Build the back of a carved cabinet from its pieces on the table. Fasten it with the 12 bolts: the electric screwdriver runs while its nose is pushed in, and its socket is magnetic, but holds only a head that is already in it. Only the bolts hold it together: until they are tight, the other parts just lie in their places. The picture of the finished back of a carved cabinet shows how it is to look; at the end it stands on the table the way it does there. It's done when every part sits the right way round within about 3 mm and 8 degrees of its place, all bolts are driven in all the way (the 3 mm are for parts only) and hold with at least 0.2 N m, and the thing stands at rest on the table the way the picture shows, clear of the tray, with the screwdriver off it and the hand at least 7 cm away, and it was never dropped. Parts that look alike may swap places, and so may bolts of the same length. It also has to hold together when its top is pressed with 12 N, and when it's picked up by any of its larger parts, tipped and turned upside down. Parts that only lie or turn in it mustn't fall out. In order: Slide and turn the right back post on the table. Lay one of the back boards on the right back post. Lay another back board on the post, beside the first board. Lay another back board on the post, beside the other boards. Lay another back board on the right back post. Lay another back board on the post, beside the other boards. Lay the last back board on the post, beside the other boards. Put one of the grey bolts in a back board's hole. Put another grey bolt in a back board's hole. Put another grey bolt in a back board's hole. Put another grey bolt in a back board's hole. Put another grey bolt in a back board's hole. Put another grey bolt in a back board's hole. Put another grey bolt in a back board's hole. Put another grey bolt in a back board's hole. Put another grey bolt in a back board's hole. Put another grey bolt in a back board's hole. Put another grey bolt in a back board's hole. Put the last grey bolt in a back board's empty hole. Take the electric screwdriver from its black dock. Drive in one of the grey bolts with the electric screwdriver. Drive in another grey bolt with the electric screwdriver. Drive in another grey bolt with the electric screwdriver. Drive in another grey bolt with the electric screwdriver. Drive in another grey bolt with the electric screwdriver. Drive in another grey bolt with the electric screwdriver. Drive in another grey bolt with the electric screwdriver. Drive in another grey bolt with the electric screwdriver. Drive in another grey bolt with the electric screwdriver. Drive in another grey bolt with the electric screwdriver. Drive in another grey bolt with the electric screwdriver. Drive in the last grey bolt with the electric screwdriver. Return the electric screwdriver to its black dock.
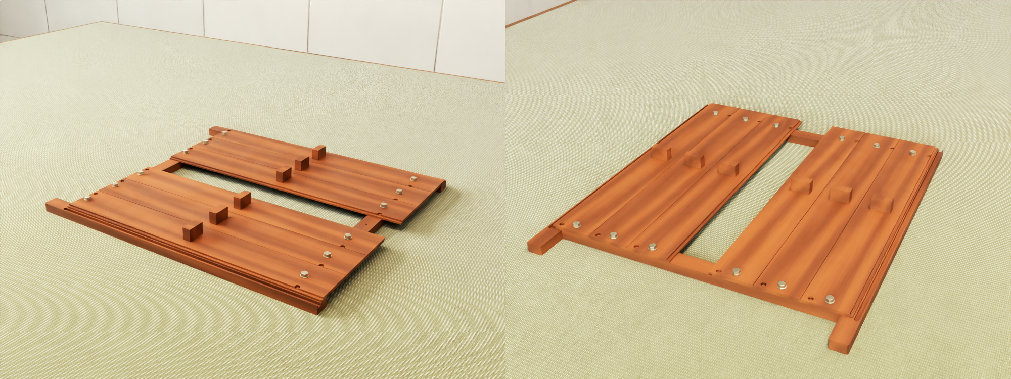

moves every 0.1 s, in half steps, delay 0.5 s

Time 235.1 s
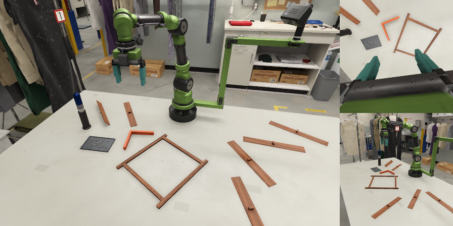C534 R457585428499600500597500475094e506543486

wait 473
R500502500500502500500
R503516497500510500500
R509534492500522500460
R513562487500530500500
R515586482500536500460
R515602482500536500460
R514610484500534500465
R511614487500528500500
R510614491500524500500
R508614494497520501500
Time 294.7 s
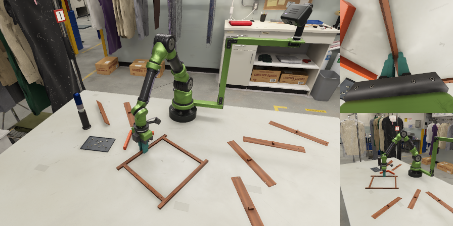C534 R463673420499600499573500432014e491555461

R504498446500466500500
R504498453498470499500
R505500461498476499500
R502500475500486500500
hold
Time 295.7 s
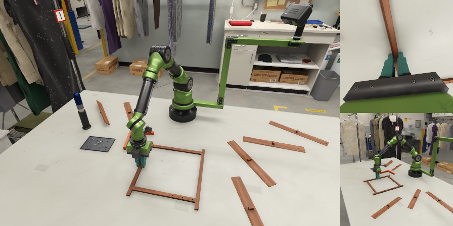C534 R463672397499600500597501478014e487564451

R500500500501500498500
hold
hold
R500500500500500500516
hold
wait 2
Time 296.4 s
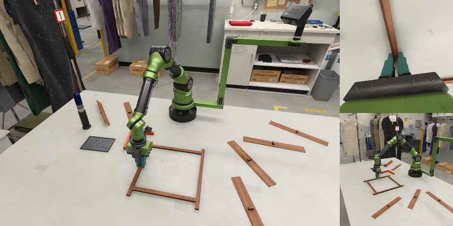C534 R462672397499600499597500478014e487564451

hold
hold
hold
hold
hold
hold
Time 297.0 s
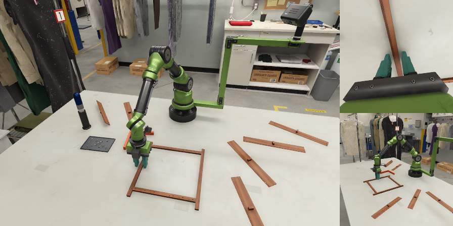C534 R462672397500600499597500478030e487564451

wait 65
R500496500
R500478500
R496458505
R479444524500506500500
R459442545500514500500
R441462568500520500500
R431486584500524500500
R428498592500526500500
R432500593500526500500
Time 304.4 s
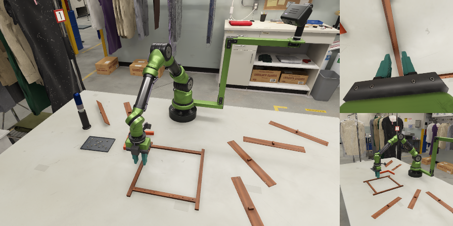C534 R462666398500600499597500477030e488562453

R438500599503526499500
R444500601502526501500
R450498603500528500500
R455498605500528500500
R463500608500528500500
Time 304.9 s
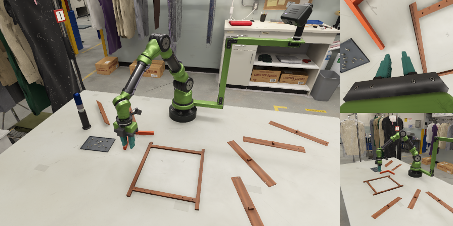C534 R445659418499600499591500458030e486555465

R470500610502528501500
R479500611502528501500
R485498611500530500500
R494498614501530498500
R501498614501530498500
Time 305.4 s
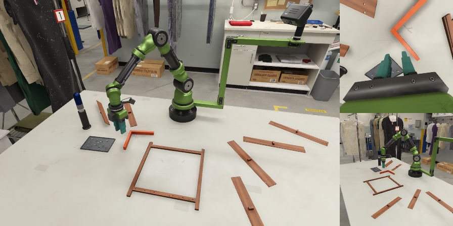C534 R431659446499600499578500437030e483552475

R507498610502530501500e511492517
R511498603502530501500e513494506
R516498590500526500500
R516500577500522500500e504498506
R513502555502516501500
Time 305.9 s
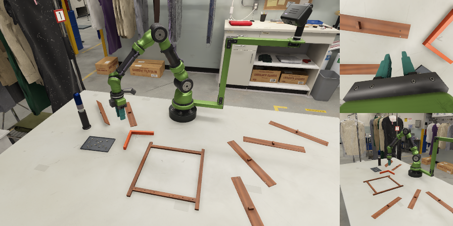C534 R427659476500600499558500418030e484549485

R507506534503510499500
R502504518
hold
R500500500500500500500
hold
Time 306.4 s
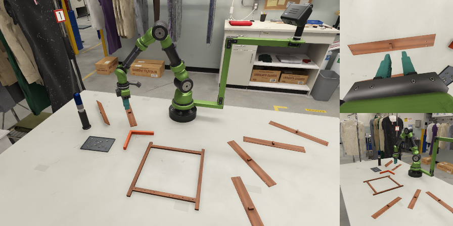C534 R431659500499600499537500407030e486547489

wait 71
R502502501
R504516501500502500500
R506534502
R505542504500502500500e471516486
R505540504
R503532503499502502500e477514488
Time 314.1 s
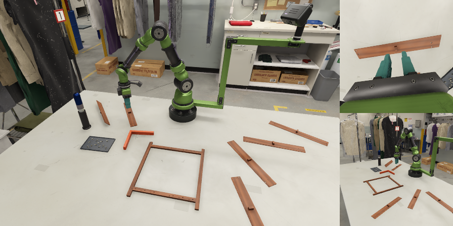C534 R431659503500600500534500406030e486548489

R499526502
R500518500500500500500
R500512500
hold
R498502499
